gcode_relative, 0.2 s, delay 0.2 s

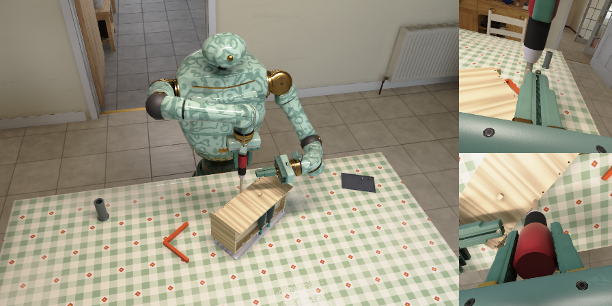R 476 4 337, 1 0 -100, 1 -100 0, 36. L 468 72 267, 0 -100 -6, -100 0 0, 2. Base. Camera 1487 -243 1318, -73 14 -67, 18 98 1

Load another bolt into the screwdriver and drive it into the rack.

T1 G91 G1 X0.0 Y0.2 Z-1.0 A0.0 B0.0 C0.0 S0.0
T2 G91 G1 X0.0 Y0.0 Z0.0 A0.0 B0.0 C0.0 S0.4
